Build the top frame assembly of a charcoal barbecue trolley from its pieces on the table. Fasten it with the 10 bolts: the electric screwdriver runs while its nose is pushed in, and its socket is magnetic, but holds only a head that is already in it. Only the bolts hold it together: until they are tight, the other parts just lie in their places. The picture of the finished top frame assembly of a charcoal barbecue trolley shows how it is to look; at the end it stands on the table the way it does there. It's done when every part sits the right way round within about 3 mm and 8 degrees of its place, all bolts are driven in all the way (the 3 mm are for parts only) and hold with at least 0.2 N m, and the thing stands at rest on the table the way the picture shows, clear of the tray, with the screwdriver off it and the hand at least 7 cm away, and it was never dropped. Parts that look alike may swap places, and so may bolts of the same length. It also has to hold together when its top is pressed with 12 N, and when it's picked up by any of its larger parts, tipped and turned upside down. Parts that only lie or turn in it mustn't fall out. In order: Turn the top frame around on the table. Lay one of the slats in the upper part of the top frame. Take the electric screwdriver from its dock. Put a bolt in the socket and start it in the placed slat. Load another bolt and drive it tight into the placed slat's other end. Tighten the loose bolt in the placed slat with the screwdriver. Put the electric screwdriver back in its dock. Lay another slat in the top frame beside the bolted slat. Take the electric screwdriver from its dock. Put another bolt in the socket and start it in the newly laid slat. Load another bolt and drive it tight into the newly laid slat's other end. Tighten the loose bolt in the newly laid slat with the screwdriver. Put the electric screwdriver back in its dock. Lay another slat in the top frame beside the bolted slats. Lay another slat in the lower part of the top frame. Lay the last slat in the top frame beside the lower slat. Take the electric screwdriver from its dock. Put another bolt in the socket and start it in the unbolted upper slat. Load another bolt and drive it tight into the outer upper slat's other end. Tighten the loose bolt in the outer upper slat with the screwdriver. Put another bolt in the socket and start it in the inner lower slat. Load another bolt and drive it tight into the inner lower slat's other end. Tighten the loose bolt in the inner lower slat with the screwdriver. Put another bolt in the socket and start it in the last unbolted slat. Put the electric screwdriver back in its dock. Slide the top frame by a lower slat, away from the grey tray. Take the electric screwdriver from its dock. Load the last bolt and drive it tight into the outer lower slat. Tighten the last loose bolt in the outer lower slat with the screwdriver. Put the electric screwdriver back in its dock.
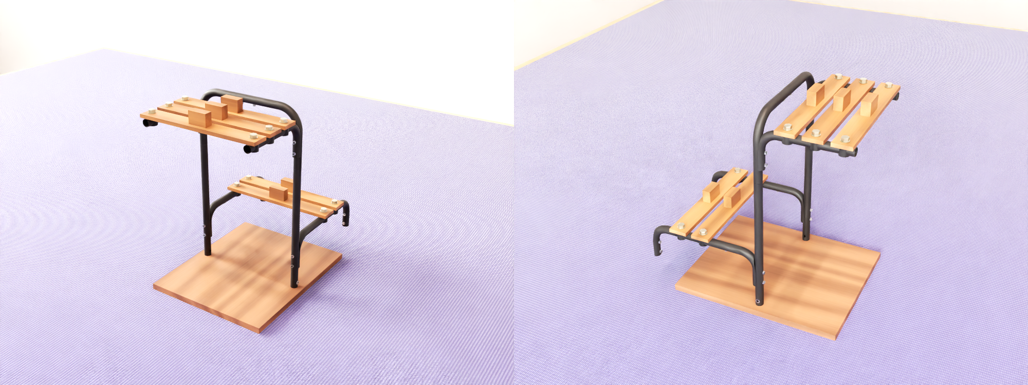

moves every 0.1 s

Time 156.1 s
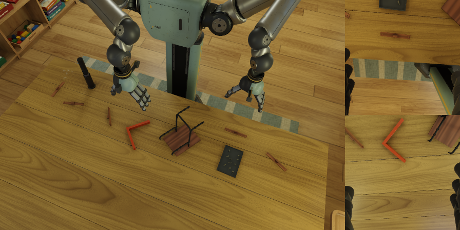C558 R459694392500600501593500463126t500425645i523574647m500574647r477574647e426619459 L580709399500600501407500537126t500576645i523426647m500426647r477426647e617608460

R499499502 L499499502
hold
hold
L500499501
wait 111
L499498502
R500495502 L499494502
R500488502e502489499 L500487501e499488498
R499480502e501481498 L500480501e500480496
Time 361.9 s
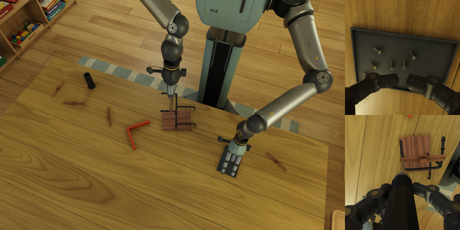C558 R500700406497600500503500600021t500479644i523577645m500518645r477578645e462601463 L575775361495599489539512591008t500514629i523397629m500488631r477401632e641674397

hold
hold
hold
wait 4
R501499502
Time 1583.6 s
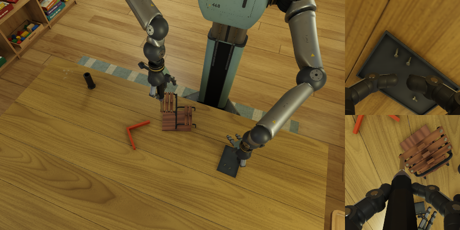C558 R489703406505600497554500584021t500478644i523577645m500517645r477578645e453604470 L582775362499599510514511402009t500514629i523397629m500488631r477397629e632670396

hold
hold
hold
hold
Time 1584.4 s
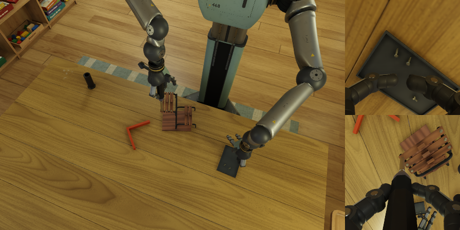C558 R489703406505600497554500584021t500478644i523577645m500517645r477578645e453604470 L582775362499599510514511402009t500514629i523397629m500488631r477397629e632670396

R500499501500490500500
R501499501499484500500
R501499502499482500500
R500499502500483500500
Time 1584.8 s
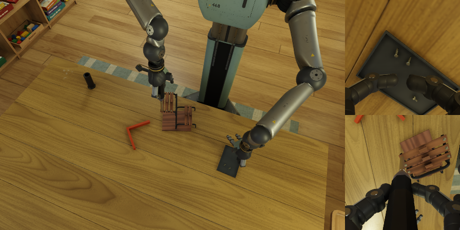C558 R489703406505600498533500594021t500478644i523577645m500517645r477578645e453603470 L582775362499599510514511402009t500514629i523397629m500488631r477397629e632670396

R500499501500483500500m500471486
R500499501500482500500
R500499501500482500500e506495496
R500499501500483500500
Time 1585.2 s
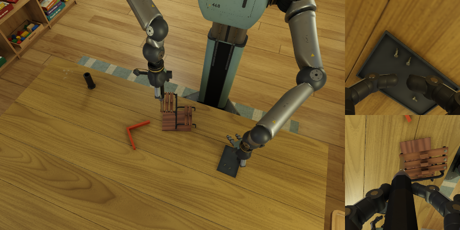C558 R489703405506600499507500600021t500478644i523577645m500517645r477578645e455601469 L582775361499599510514511402009t500514629i523397629m500488631r477397629e632670396

R500499501500483500500
R500499501500486500500
R500498501500493500500
hold
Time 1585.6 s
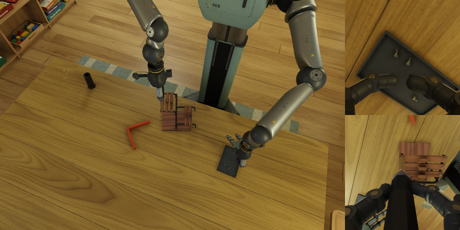C558 R489703405506600501491500600021t500478644i523577645m500518645r477578645e456600468 L582775361499599511514511402009t500514629i523397629m500488631r477397629e632670396

hold
hold
hold
hold
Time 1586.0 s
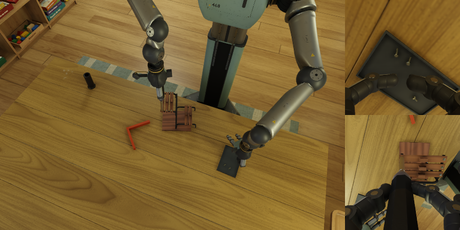C558 R489703405506600501491500600021t500478644i523577645m500518645r477578645e456600468 L582775362499599510514511402009t500514629i523397629m500488631r477397629e632670396

hold
hold
hold
hold
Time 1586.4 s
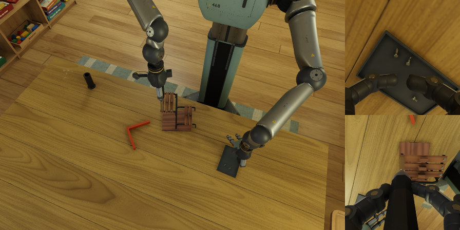C558 R489703405506600501491500600021t500478644i523577645m500518645r477578645e456600468 L582775361499599511514511402009t500514629i523397629m500488631r477397629e632670396

hold
hold
hold
hold
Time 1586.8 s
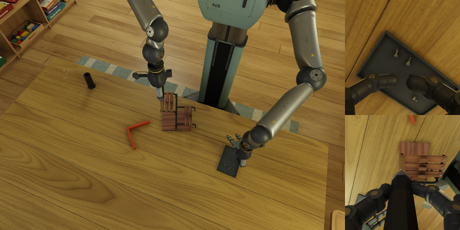C558 R489703405506600501491500600021t500478644i523577645m500518645r477578645e456600468 L582775361499599511514511402009t500514629i523397629m500488631r477397629e632670396

hold
hold
hold
hold
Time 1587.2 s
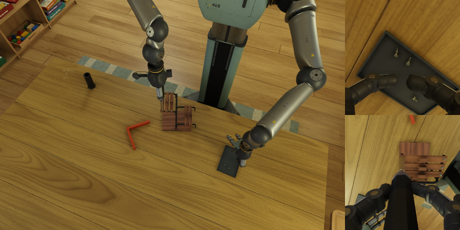C558 R489703405506600501491500600021t500478644i523577645m500518645r477578645e456600468 L582775361499599511514511402009t500514629i523397629m500488631r477397629e632670396

hold
hold
hold
hold
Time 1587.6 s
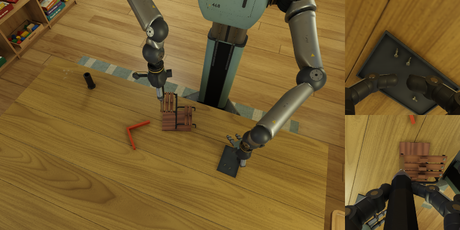C558 R489703405506600501491500600021t500478644i523577645m500518645r477578645e456600468 L582775361499599511514511402009t500514629i523397629m500488631r477397629e632670396

hold
hold
hold
hold
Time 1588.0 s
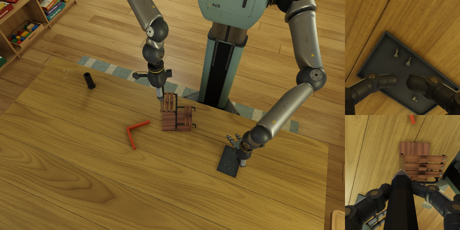C558 R489703405506600501491500600021t500478644i523577645m500518645r477578645e456600468 L582775361499599511514511402009t500514629i523397629m500488631r477397629e632670396

hold
hold
hold
hold
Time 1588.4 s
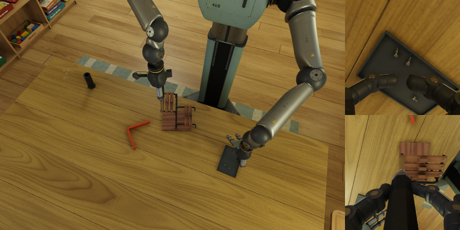C558 R489703405506600501491500600021t500478644i523577645m500518645r477578645e456600468 L582775361499599511514511402009t500514629i523397629m500488631r477397629e632670396

R500500501500500499500
R498505499501500498500
R496509499502500497500
R496513500503500497500
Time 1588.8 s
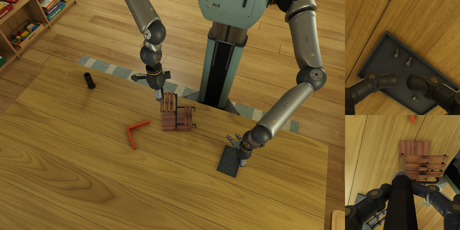C558 R488705404509600502491498600021t500479644i523577645m500518645r477578645e456602468 L582774362499599510514510402009t500514629i523397629m500488631r477397629e632669396

R497515500503500497500e498517492
R497518501503500497500t500520492m500471487
R498521502503500497500
hold
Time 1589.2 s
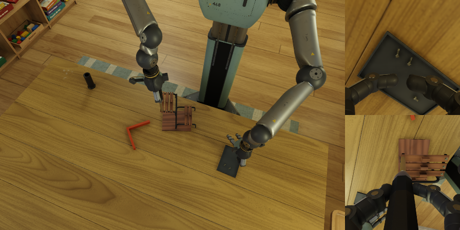C558 R487705403512599504491497600021t500480644i523577645m500518644r477578645e455605466 L582774362499599510514510402009t500514629i523397629m500488631r477397629e632669396

R500521504
hold
hold
hold
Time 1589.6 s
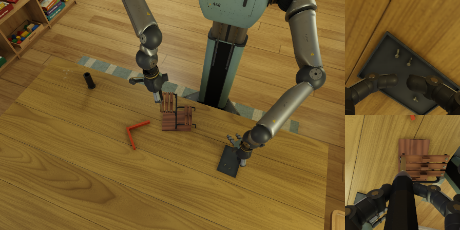C558 R487705403512599505491496600021t500480644i523577645m500519644r477578645e456605465 L582775362499599510514510402009t500514629i523397629m500488631r477397629e631670396

hold
hold
hold
R501521505
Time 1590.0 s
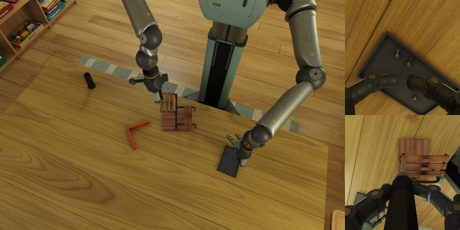C558 R487705403512599505491496600021t500480644i523577645m500519644r477578645e456605465 L582775362499599510514510402009t500514629i523397629m500488631r477397629e631670396

hold
hold
hold
R501521506
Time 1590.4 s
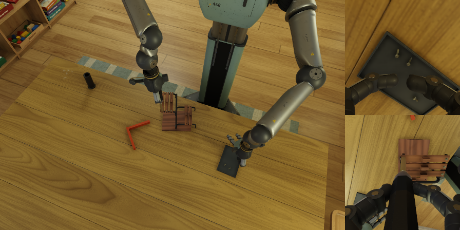C558 R487706403512599505491496600021t500480643i523577645m500519644r477578645e456605465 L582774362499599510514510402009t500514629i523397629m500488631r477397629e631670396

hold
hold
hold
hold
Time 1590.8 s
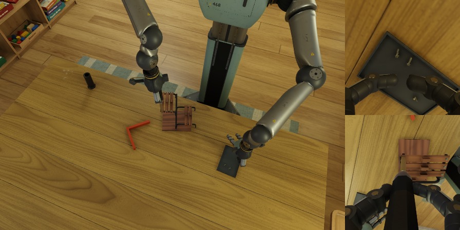C558 R487706403512599505491496600021t500480644i523577645m500519644r477578645e456605465 L582774362499599510514510402009t500514629i523397629m500488631r477397629e631670396

hold
hold
hold
hold
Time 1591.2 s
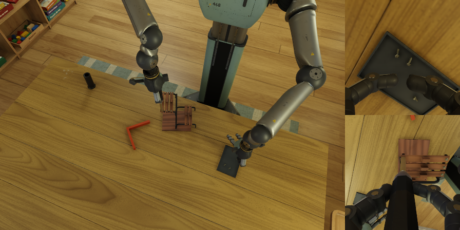C558 R487706403512599505491496600021t500480644i523577645m500519644r477578645e456605465 L582774362499599510514510402009t500514629i523397629m500488631r477397629e631670396

hold
hold
hold
hold
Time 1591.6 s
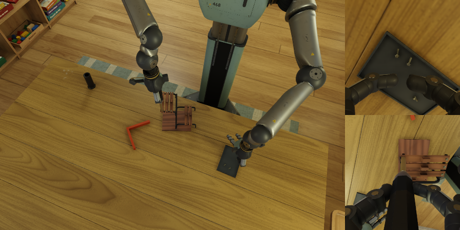C558 R487706403512599505491496600021t500480644i523577645m500519644r477578645e456605465 L582774362499599510514510402009t500514629i523397629m500488631r477397629e632670396

hold
hold
hold
hold
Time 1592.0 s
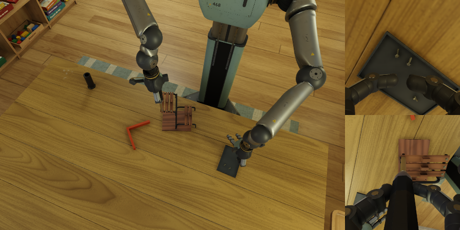C558 R487706403512599505491496600021t500480644i523577645m500519644r477578645e456605465 L582774362499599510514510402009t500514629i523397629m500488631r477397629e632670396

hold
hold
hold
hold
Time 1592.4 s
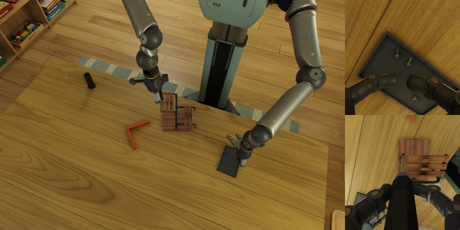C558 R487706403512599505491496600021t500480644i523577645m500519644r477578645e456605465 L582774362499599510514510402009t500514629i523397629m500488631r477397629e632670396

hold
hold
hold
hold
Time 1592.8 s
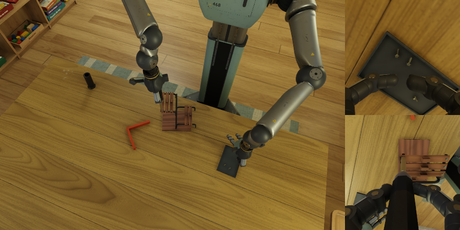C558 R487706403512599505491496600021t500480644i523577645m500519644r477578645e456605465 L582774362499599510514510402009t500514629i523397629m500488631r477397629e632670396

hold
hold
hold
hold
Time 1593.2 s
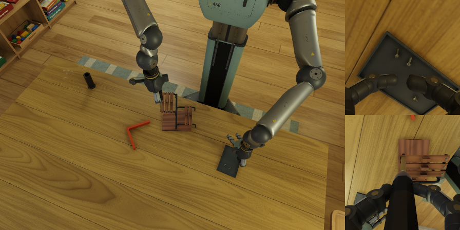C558 R487706403512599505491496600021t500480644i523577645m500519644r477578645e456605465 L582774362499599510514510402009t500514629i523397629m500488631r477397629e632670396

hold
hold
hold
hold
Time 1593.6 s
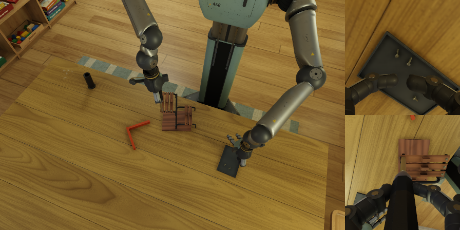C558 R487706403512599505491496600021t500480644i523577645m500519644r477578645e456605465 L582774362499599510514510402009t500514629i523397629m500488631r477397629e632670396

hold
hold
hold
hold
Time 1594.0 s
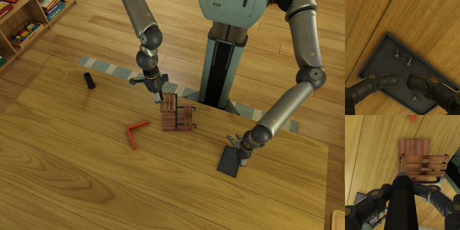C558 R487706403512599505491496600021t500480644i523577645m500519644r477578645e456605465 L582774362499599510514510402009t500514629i523397629m500488631r477397629e632670396

hold
hold
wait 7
R500518505
R499512504
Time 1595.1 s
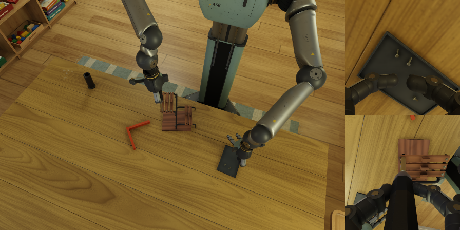C558 R487706403512599505491496600021t500480644i523577645m500519644r477578645e456605465 L582774362499599510514510402009t500514629i523397629m500488631r477397629e632670396

R498506504
R498500503
R501496504499500501500
R507496507497500506500
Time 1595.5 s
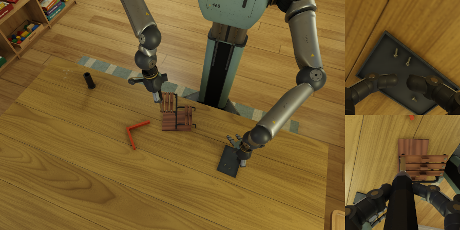C558 R487704403513599506491495600022t500479644i523577645m500518645r477578645e455604466 L582775361499599511514511402009t500514629i523397629m500488631r477397629e632670396

R512499510494500510500
R515500510493500511500
R515501510494500511500
R514502509494500510500
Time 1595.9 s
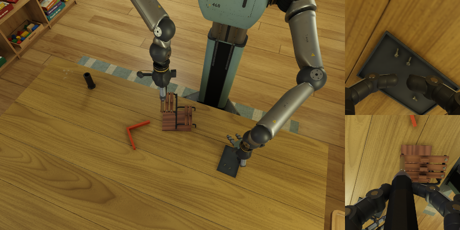C558 R492704406497600497491503600022t500479644i523577645m500518645r477578645e457601466 L582774362499599510514510402009t500514629i523397629m500488631r477397629e632669396

R513503509494499510500
R513504509494499510500
R514504509494500511500
R514504509495500511500
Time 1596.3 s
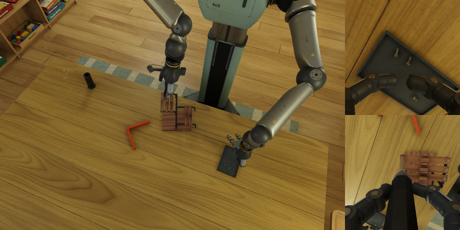C558 R497705409482598487490511599022t500479644i523577645m500518645r477578645e463598462 L582774362499599510514511402009t500514629i523397629m500488631r477397629e632669396

R514505509495500510500
R513506509494500510500
R511505508495500509500
R506502505
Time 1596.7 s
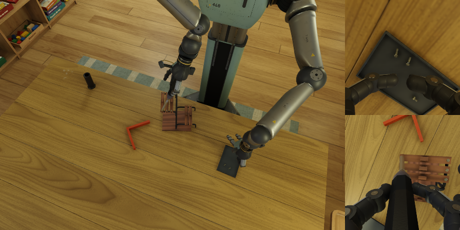C558 R503707413468592479488517598022t500479644i523577645m500518645r477578645e474597455 L582775362499599511514511402009t500514629i523397629m500488631r477397629e632669396

R501498502m500471486
R500492502
R502487503
R507481504500501498500e506483507
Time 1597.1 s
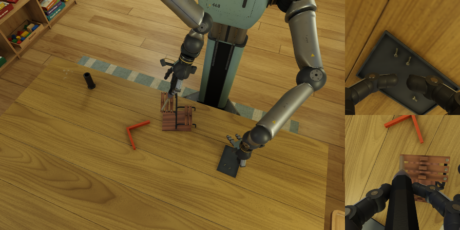C558 R503704413467592479488517598022t500479644i523577645m500518645r477578645e475596455 L582775361499599511514511402009t500514629i523397629m500488631r477397629e632669396

R514477505501502496500e509477510
R524474506502504493500
R533476508502506490500
R539481509503507489500
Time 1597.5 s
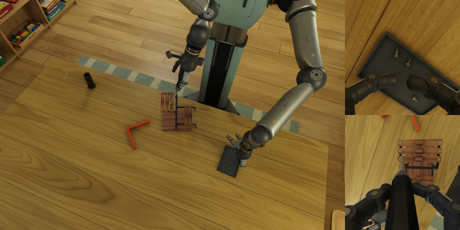C558 R513695415475595483495516599022t500479644i523577645m500518645r477578645e477588459 L582775362499599511514511402009t500514629i523397629m500488631r477397629e632669396

R543486510504507488500
R545489509505508487500e506503495
R546491509505508487500
R544491509505508487500
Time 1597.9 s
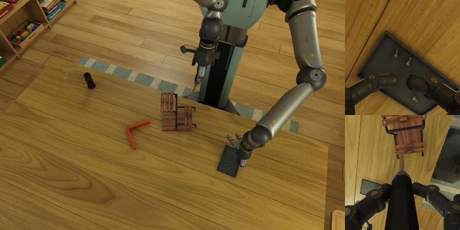C558 R533690419491599492509509599022t500479644i523577645m500518645r477578645e480588458 L582775361499599511514511402009t500514629i523397629m500488631r477397629e632670396

R538492509505507488500
R531495507504506491500
R521498505503504494500
R511501504
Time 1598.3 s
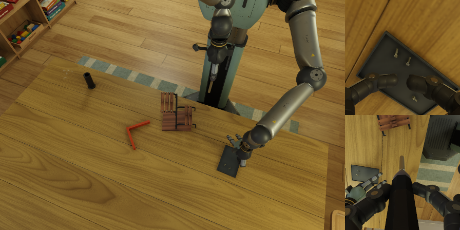C558 R547688422504600498519501598022t500479644i523577645m500518645r477578645e481591455 L582775361499599511514511402009t500514629i523397629m500488631r477397629e632670396

R503502502500501498500
R500501501
hold
hold
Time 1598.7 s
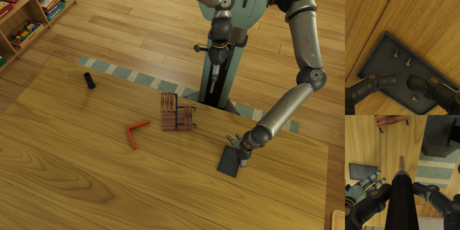C558 R548689422505600498519501598022t500479644i523577645m500518645r477578645e481593454 L582775361499599511514511402009t500514629i523397629m500488631r477397629e632670396

hold
R500499502
hold
hold
hold
hold
hold
hold
hold
hold
hold
hold
hold
hold
hold
hold
hold
hold
hold
hold
hold
hold
hold
hold
hold
hold
hold
hold
hold
hold
hold
hold
hold
hold
hold
hold
hold
Rm500470485
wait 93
L500499502500501500500
L501500501500506500500
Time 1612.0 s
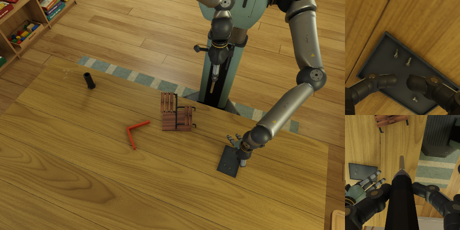C558 R548689422505600498519501598022t500479644i523577645m500518645r477578645e481593454 L582775362499599511512511401009t500514629i523397629m500488631r477397629e632670396

L502502500500512500500
L503505500500519500500
L504507500500525500500
L505507500501526500500
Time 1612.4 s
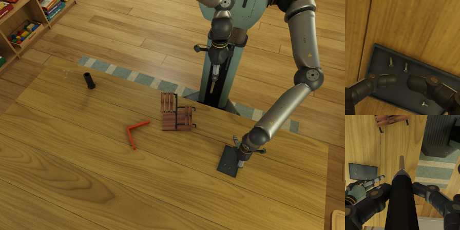C558 R548689422505600498519501598022t500479644i523577645m500518645r477578645e481593454 L584778361502599511481511402009t500514629i523397629m500488631r477397629e629669396

L504507500501523500500
L502508501500515500500
L501509501500507499500
L501507502
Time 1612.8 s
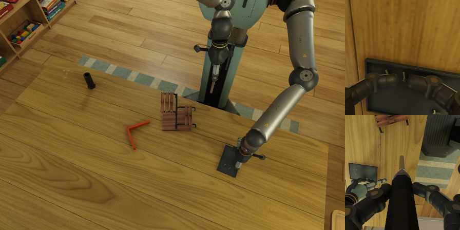C558 R548689422505600498519501598022t500479644i523577645m500518645r477578645e481593454 L585782360505599512463513408009t500514629i523397629m500488631r477397629e625670396

L500504502500501500500
L500502502
hold
Rm500470484
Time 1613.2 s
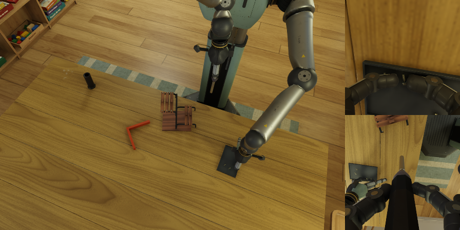C558 R548689422505600498519501598022t500479644i523577645m500518645r477578645e481593454 L585783361505599512463513408009t500514629i523397629m500488631r477397629e624671397

hold
hold
hold
Lt500501501
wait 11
L500500501
L500501501
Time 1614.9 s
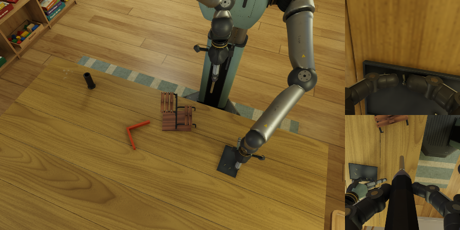C558 R548689422505600498519501598022t500479644i523577645m500518645r477578645e481593454 L585783361505599512463513408009t500514629i523397629m500488631r477397629e624671397

L500502501
hold
L500502502t500502502
hold
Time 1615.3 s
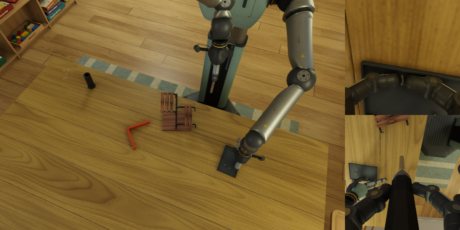C558 R548689422505600498519501598022t500479644i523577645m500518645r477578645e481593454 L585783360505599511463512408007t500513627i523397629m500488631r477397629e623671397

L500502502t500503503
hold
Lt500504504
hold
Lt500505505
hold
Lt500506505
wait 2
Lt500505504m500501500
L500503503t500502502m500502499
Lt500499500i500503502m500505497r500503502
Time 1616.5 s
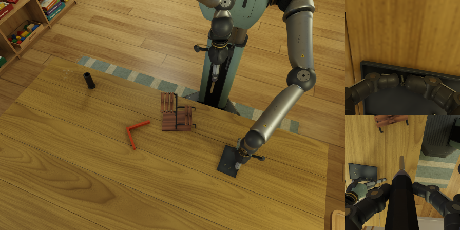C558 R548689422505600498519501598022t500479644i523577645m500518645r477578645e481593454 L585783360505599511463512408006t500512627i523397629m500489630r477397629e623671397

L501504503t500498500i500506505m500505497r500506505
L501504503i500506505m500504498r500506505
L501504504t500499501i500506505m500503499r500506505
L501505505i500506505r500506505
